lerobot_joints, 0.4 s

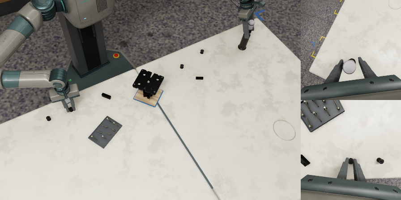R joints 72 70 -76 126 -97 91 -106, 462 -372 778, 0 0 -100, -31 -95 0, 19. L joints 92 70 -85 79 -101 79 -148, 671 640 888, 32 13 -94, 37 -93 0, 60. Torso joints 569. Base. Camera 1322 -527 2128, -42 32 -85, 59 81 1
{"right_j1.pos": 71.7, "right_j2.pos": 69.9, "right_j3.pos": -76.2, "right_j4.pos": 126.1, "right_j5.pos": -97.2, "right_j6.pos": 90.9, "right_j7.pos": -106.3, "right_grip.pos": 15, "left_j1.pos": 92.1, "left_j2.pos": 69.8, "left_j3.pos": -85.4, "left_j4.pos": 79.4, "left_j5.pos": -101.4, "left_j6.pos": 78.9, "left_j7.pos": -148.0, "left_grip.pos": 47, "t1.pos": 569.2, "forward.pos": 0.0, "left.pos": 0.0, "turn_left.pos": 0.0}

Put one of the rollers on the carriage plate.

{"right_j1.pos": 73.0, "right_j2.pos": 70.0, "right_j3.pos": -75.4, "right_j4.pos": 126.4, "right_j5.pos": -95.7, "right_j6.pos": 92.3, "right_j7.pos": -106.2, "right_grip.pos": 6, "left_j1.pos": 92.8, "left_j2.pos": 70.9, "left_j3.pos": -85.1, "left_j4.pos": 81.7, "left_j5.pos": -101.2, "left_j6.pos": 80.2, "left_j7.pos": -147.0, "left_grip.pos": 47, "t1.pos": 569.4, "forward.pos": 0.1, "left.pos": 0.0, "turn_left.pos": 0.0}
